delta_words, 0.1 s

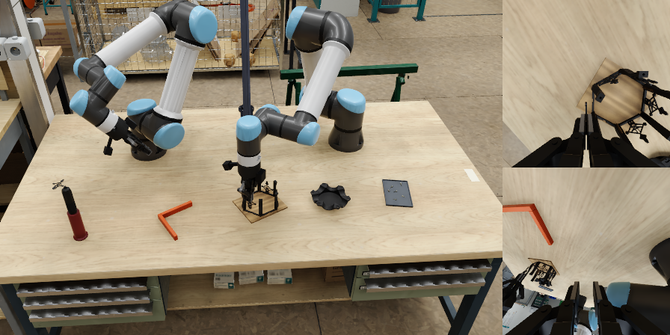R -392 983 1392, 61 78 15, -45 20 87, 20. L -14 1060 1223, 0 100 1, 48 -1 88, 2. Camera 1168, -1 61 79, 100 1 0

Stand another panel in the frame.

R left 49 down 14 near 1 tipnear 2 ccw 5 tipleft 4 L right 2 down 19 away 6 tipaway 0 close 2
